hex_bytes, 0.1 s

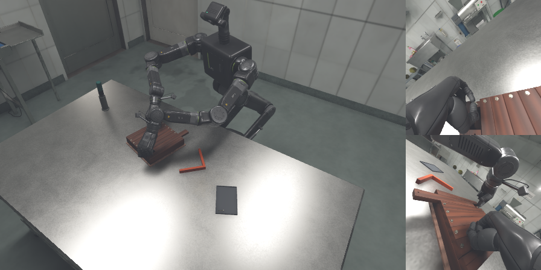R -253 1021 1148, -1 93 -36, -7 -36 -93, 0, tips 34 68 98, 21 43 63, 5 40 64, -10 38 59, -22 37 55. L -280 1014 942, 0 100 0, 46 0 89, 0, tips 17 -38 107, 19 -54 108, 7 -45 63, -10 -43 56, -22 -41 51. Base. Camera 1059, 0 68 73, 100 -1 0

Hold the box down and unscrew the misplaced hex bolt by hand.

800800800800800800FFF8008008008008008008008008008008008008008008008048007FF7FA805787FFF800800800800800800800800800800800800800800800800800800
